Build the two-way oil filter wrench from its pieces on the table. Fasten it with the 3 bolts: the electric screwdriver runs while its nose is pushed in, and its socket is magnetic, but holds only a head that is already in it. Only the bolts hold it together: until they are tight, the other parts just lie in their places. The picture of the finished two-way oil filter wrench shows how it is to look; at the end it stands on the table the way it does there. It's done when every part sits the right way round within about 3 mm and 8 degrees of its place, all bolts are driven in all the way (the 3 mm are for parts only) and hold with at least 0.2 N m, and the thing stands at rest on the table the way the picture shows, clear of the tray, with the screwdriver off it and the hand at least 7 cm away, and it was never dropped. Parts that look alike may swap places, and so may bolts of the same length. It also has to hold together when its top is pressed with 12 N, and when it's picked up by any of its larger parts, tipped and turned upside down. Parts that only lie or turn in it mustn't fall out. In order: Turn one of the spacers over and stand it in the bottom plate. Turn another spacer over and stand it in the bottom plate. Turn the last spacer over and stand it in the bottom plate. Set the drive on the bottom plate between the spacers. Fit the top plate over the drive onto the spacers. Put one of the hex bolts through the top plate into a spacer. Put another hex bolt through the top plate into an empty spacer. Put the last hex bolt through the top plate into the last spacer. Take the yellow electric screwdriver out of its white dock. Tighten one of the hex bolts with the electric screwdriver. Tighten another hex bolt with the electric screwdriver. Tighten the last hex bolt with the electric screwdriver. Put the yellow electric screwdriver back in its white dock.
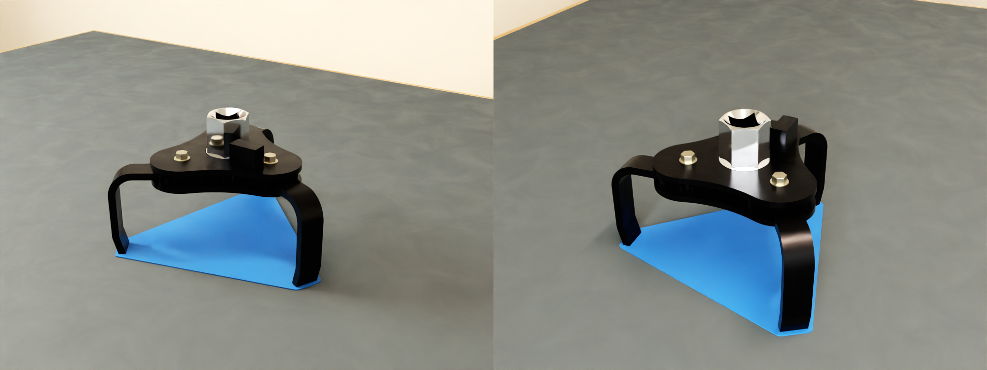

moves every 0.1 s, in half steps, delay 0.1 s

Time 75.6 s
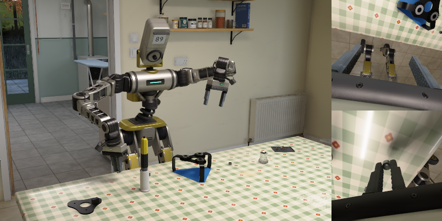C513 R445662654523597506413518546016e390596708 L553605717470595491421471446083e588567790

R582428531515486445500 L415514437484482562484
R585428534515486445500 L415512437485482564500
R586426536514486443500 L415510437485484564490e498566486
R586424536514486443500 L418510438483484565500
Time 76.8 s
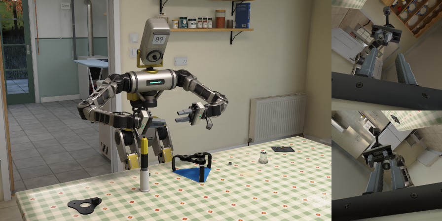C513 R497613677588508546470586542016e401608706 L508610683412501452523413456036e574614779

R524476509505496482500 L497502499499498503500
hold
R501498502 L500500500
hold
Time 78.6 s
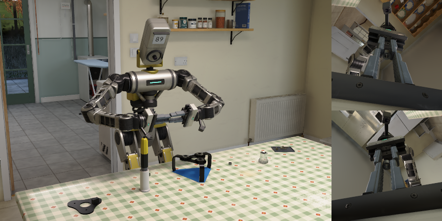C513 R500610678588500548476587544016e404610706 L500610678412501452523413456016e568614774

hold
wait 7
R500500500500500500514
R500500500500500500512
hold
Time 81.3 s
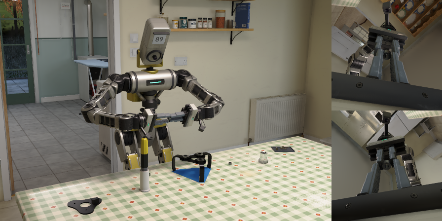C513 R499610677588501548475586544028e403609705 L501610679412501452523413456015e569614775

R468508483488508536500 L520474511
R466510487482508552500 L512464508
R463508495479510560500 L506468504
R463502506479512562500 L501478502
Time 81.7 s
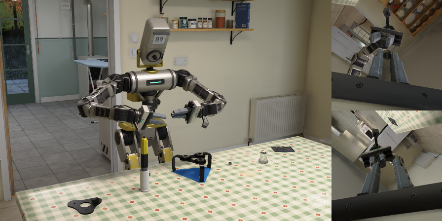C513 R492611675585533541451579537028e396598705 L505604680412501452523413456015e573611776

R463496514479512562500
R460492518478510563500
R458492519478510563500
R458490519479512562500e510444493 L500500500
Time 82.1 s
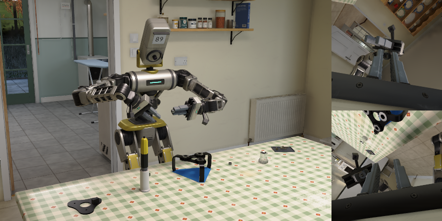C513 R484611678562574526422554531028e393586705 L505602681412501452523413456015e573610776

R458488519480512564500
R458486519479512562500
R460488518480510557500
R467486515484508549500
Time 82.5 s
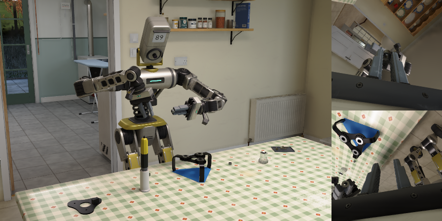C513 R474608682523597508408519533028e399576703 L505602681412501452523413456015e572609776

R477490512489506534500
R485494507494502520500
hold
R500500500501500502500
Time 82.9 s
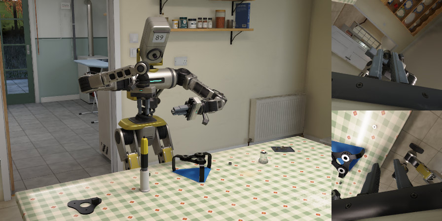C513 R470606684500600500407500536028e403572701 L505602681412501452523413456015e572609776

R501500502
hold
B500500499
R496500500500502500500 L495500498 B500500490
R478500499500506500500 L478500495500504500500 B500500475
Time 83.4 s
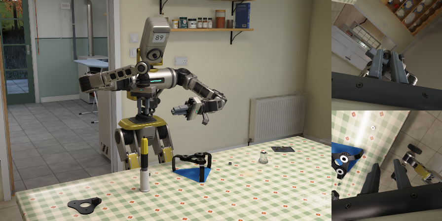C513 R469606684500600500407500536028e401572702 L504602680412501453523413456015e572609775

R456500500500510500500 L454500490500510500500 B500500458
R444500503500512500500 L442498489500512500500 B500500445
R449500508500510500500 L444498492500512500500 B500500437
R460500509500508500500 L457500497500508500500 B500500434
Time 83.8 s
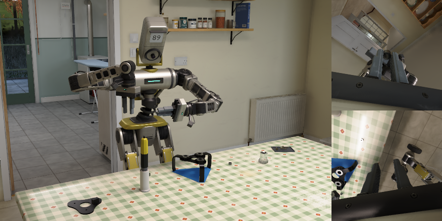C513 R443606687500600500417500555028e377574719 L476602676404500472514413452015e557609754

R476500506500506500500 L474500501500504500500 B500500435
B500500441
R510500498500498500500 L512500497500498500500 B500500451
R526500490500494500500 L531500495500494500500 B500500465
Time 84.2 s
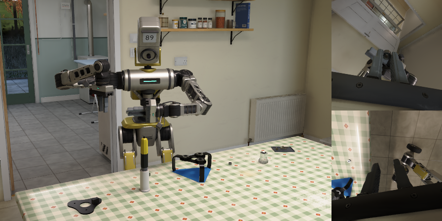C513 R416606696500600500431500572028e361574739 L446602678400501494503413450015e543609738

R540500482500490500500 L547500492500490500500 B500500481
R549500478501488502500 L558500492500488500500 B504500495
R547500479501488502500 L556500493500490500500 B515500501
R536502482500492500500 L541502493500492500500 B529500501
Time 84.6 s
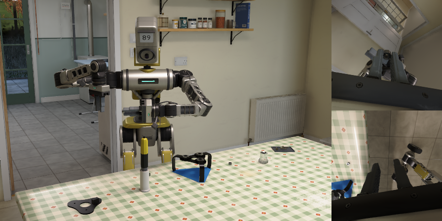C513 R419606694500600500429500570028e366573733 L450602676400501491504413450015e551610737

R517504488 L518504492 B543500500
R504502494500498500500 L505502496 B552500500
R503500497 L503500497 B556500500
B554500500
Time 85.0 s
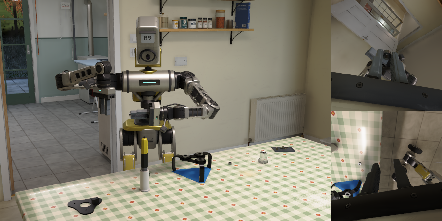C513 R425606672500600500427500568028e371573710 L457602656401501488505413450015e555610716

B547500500
B536500500
B522500499
L500498504 B508500501
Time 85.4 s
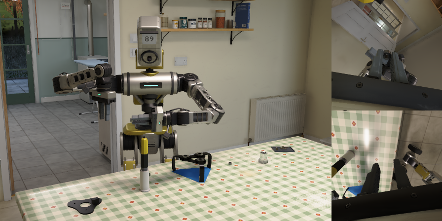C513 R428606653500600500427500568028e373573693 L459602636401501489505413450015e557610700

R503498503 L504498505500498500500 B499500509
R518498496500496500500 L521498502500494500500 B498500523
R536500488500490500500 L540500497500492500500 B499500537
R547502483500488500500 L554502493500490500500e542498521 B500500549
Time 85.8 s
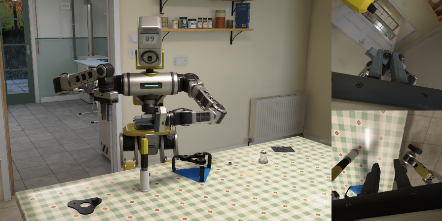C513 R436606650500600500422500563028e381573685 L468602636402501481509413451015e565610708

R547500488500490500500e537490479 L553500500500490500500 B501500558
R541498493500492500500 L544498505500490500500 B501500566
R535500495500492500500 L536500506500492500500 B500500571
R526502499500494500500 L527500506500494500500 B500500573
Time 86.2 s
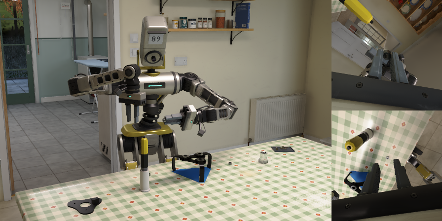C513 R469606644500600500409500541028e407571666 L504602639410501456521413455015e582610733

R513500501 L515500504 B500500571
R502500499 L503500501 B500500567
R493500499 L492500497498502501500 B500500561
R481500497500502500500 L482500493498504501500 B500500551
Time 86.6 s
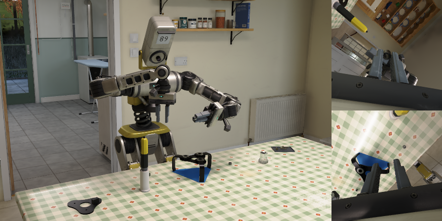C513 R498606646500600500402500518028e431571654 L533602649423501437531413461015e588610757

R471500493500506500500 L471500484500506500500 B500500540
R461500491499510498500 L462500480502508499500 B500500527
R454500490499510498500 L454500477500510500500 B500500513
R451500489500512500500 L452500476500512500500
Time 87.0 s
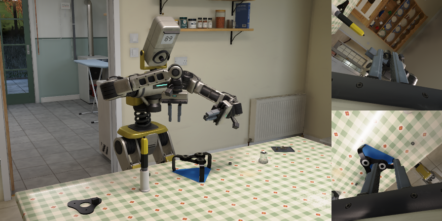C513 R504606648500600500401500513028e434572651 L540602653426501432533413463015e585610760

R458500490500510500500 L459498477500510500500
R473500494500506500500 L474500485500506500500
R488500497 L489500494
hold
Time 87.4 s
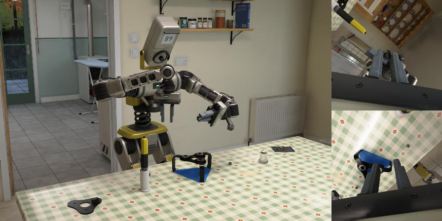C513 R497606646500600500402501519028e428573651 L532602649422501437531413461015e581610755

R498500501
hold
hold
hold
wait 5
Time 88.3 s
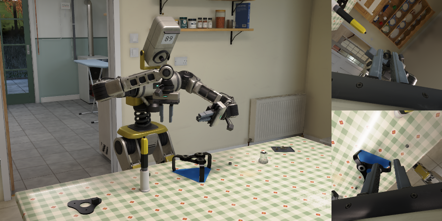C513 R496606646500600500402500519028e428573651 L532602649422501437531413461015e581610755

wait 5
L500508504506500493500
L499520513513502485500
L500536524524502474500
L502552534534504463500
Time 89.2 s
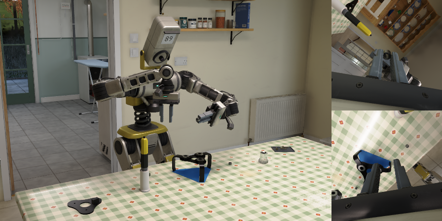C513 R496606646500600500402500518028e428573651 L532606652423515439521415452015e585604756

L502562543541504455500
L504568549546504451500
L506570552546504451500
L508570553546504451500
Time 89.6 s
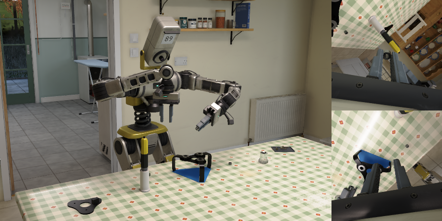C513 R496606646500600500402500519028e428573651 L533621662434559453492433426015e589586757

L509568555547506448500e480420470
L510564557547506448500
L512560556547504448500
L512558556546504451500
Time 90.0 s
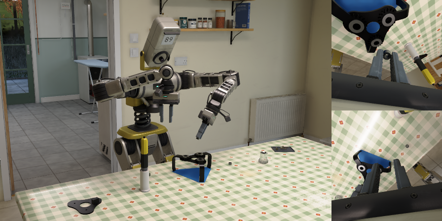C513 R496606646500600500402500519028e428573651 L535635674463591482470470410015e583572749

L510556546540504458500
L508552533529502467500
L505544520516502482500
L502536510506502493500
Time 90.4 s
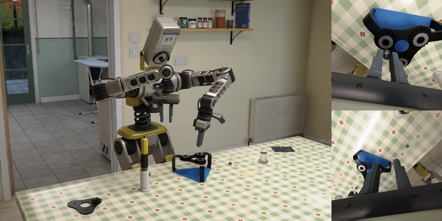C513 R496606646500600500402500519028e428573651 L537647682487599505464500407015e575570741

L499524503
hold
hold
hold
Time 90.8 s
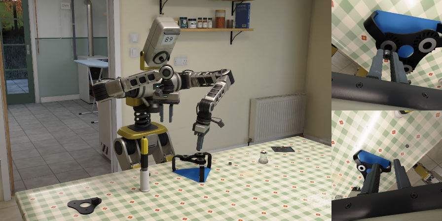C513 R496606646500600500402500519028e428573651 L537650682488599505464500407015e575571740

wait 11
L502504499
L503512497
L503516497
L502514499
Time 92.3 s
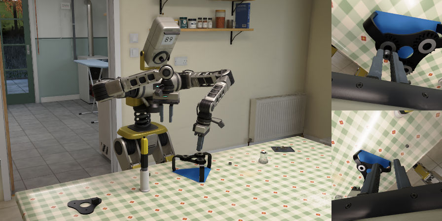C513 R496606646500600500402500519028e428573651 L537651682488599505464500407015e575572740

L502510499
L502508499
L501506497
L504504498
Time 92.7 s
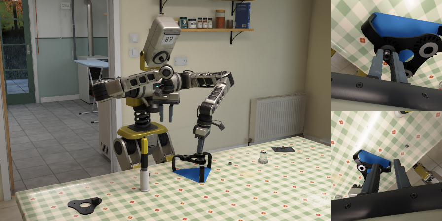C513 R496606646500600500402500519028e428573651 L538653682487599505464500407015e575574739

L504504498
L504504498
L502502499501500497500
L502502499499500494500
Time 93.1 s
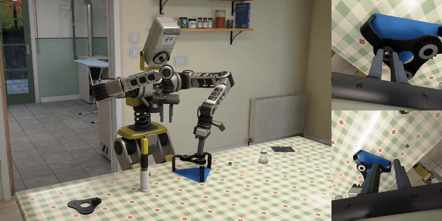C513 R496606646500600500402500519028e428573651 L538654682487599505464500407015e574574739

L502504499496500491500
L502506499495500489500e491482495
L502504499495500489500
L500504500494500487500
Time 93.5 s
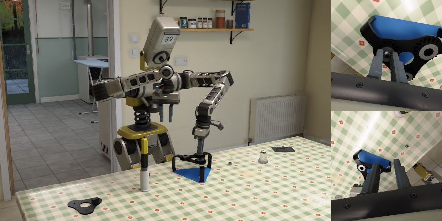C513 R496606646500600500402500518028e428573651 L538654682494600503464501407015e573571738

L500504500495500489500
hold
L500500500499500498500
hold
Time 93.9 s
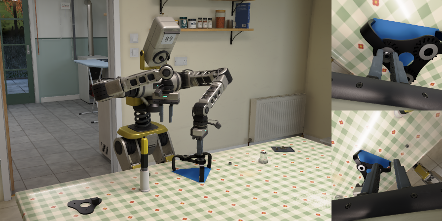C513 R496606646500600500402500518028e428573651 L538655682500600500464500407015e572569737

hold
L502500499500500500514
L502500499500500500511
hold
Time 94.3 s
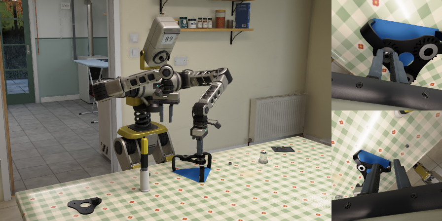C513 R496606646500600500402500519028e428573651 L538655681500600500464500407028e572569737

hold
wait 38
R500500500500500500509
R497508503 L498490501
R493522508e484494503 L498474501502500499500
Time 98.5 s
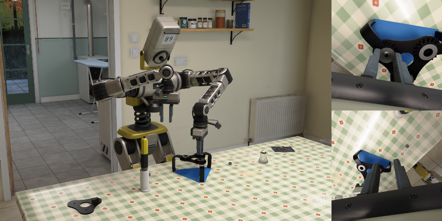C513 R496606646500600500402500518037e427573651 L538655682500600500464500407026e572569738

R484542514 L508454507
R475560522 L520436515
R469576529 L540434530
R467582530 L560438546
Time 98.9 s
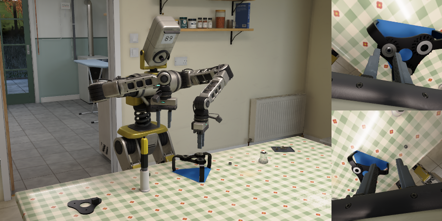C513 R492617650500600500402500519037e420577653 L541643684501600500464501407026e576561743

R466586533e459526512 L570442554
R466588533 L570446554
R466586531 L571448556500500500500e538472580
R467588530 L573446555
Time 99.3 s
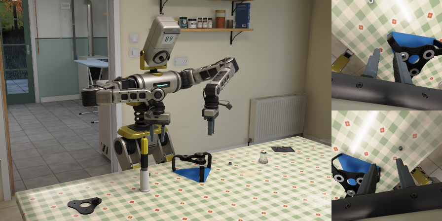C513 R485636657500600500402500519037e412583655 L556631696501600500464500407026e586555761

R468588532 L575446554
R471586533 L573448555
R476576526 L571450556
R483566516 L571448556e514490575
